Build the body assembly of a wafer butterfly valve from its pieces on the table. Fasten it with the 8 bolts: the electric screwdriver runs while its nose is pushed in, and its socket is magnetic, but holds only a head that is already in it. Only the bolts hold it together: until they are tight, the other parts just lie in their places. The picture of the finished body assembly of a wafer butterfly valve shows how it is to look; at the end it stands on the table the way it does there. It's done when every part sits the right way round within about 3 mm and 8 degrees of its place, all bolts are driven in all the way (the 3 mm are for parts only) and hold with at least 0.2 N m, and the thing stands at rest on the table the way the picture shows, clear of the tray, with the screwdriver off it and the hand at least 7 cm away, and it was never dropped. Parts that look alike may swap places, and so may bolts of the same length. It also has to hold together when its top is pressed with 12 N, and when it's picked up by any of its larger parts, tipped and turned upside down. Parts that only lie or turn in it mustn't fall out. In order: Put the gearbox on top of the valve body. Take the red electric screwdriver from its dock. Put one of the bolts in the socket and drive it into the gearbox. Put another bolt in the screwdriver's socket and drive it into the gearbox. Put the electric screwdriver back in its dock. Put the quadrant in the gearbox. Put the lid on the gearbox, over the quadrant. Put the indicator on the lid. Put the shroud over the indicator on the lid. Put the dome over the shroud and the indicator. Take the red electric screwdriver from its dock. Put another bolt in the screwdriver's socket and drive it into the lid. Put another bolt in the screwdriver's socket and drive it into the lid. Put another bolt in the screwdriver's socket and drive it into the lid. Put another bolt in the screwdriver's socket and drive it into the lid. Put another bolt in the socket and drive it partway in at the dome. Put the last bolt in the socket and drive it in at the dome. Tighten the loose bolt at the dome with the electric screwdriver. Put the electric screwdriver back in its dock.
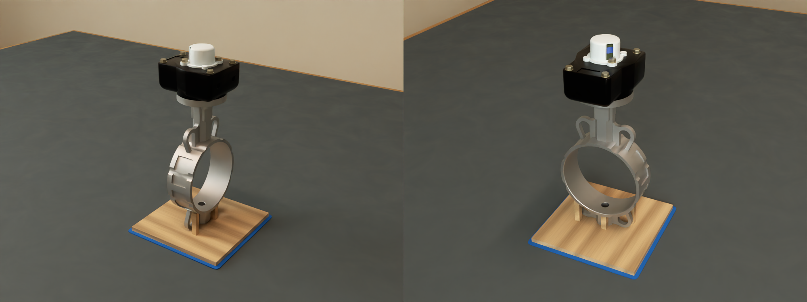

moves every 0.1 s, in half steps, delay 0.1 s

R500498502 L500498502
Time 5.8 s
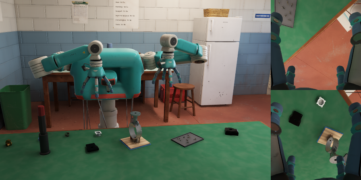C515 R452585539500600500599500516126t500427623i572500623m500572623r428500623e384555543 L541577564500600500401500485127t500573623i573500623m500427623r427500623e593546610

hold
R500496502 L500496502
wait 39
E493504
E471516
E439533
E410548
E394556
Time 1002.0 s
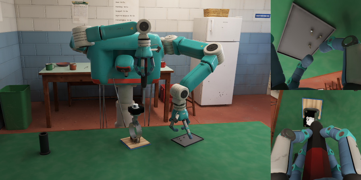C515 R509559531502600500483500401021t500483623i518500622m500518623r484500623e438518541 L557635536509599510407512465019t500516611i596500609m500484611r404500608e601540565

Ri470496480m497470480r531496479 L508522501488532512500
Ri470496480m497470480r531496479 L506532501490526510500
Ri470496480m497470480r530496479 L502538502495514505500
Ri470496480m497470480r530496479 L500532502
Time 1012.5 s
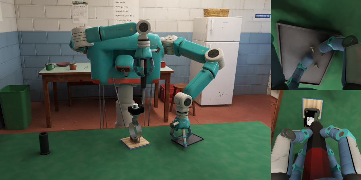C515 R509560531502600500483500401021t500483623i518500622m500518623r484500623e437519540 L559647535501600500400501495019t500516611i596500609m500484611r404500608e603547568

R500500502i470496480m497470480r531496479
R501500504i470496480m497470480r530496479
R500498502t499521487i470496480m497470480r530496479
Rt499521487i470496480m497470480r530496479 Lm500499501
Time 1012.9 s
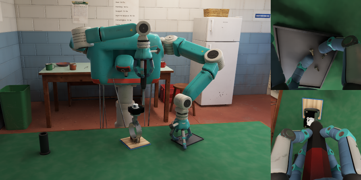C515 R509561531502600500483500401021t500483623i518500622m500518623r484500623e437519540 L558649535501600499400501496018t500515610i596500609m500484610r404500608e603548568

Ri470496480m497470480r531496479 Lt500501502
Rt499521488i470496480m497470480r530496479 Lm500499502
Rt499521488i470496480m497470480r530496479
Rt499521488i470496480m497470480r530496479 Lt500502502m500499502
Rt499521488i470496480m497470480r530496479
Rt499521488i470496480m497470480r530496479
Rt499521488i470496480m497470480r530496479
Rt499521488i470496480m497470480r530496479 Lt500503502m500498502
Rt499521488i470496480m497470480r530496479
Rt499521488i470496480m497470480r530496479 Lt500503503
Rt499521488i470496480m497470480r530496479
Rt499521488i470496480m497470480r530496479
Ri470496480m497470480r531496479
Ri470496480m497470480r530496479
Ri470496480m497470480r530496479 Lt500504503m500497502
Ri470496480m497470480r530496479
Ri470496480m497470480r530496479
Ri470496480m497470480r530496479
R500494500i470496480m497470480r530496479
R500488500i470496480m497470480r530496479
Ri470496480m497470480r531496479 Lm500497503
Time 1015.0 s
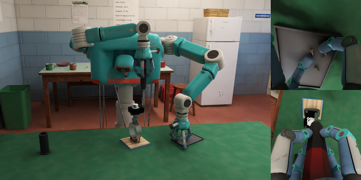C515 R509561531502600500483500401021t500483623i518500622m500518623r484500623e437519540 L558648535500600499400500496018t500515611i596500609m500484611r404500608e603548568

R502492502i470496480m497470480r531496479 Lt500505504
R501498504i470496480m497470480r531496479 Lm500496503
R501502504t499521487i470496480m497470480r530496479
Ri470496480m497470480r531496479
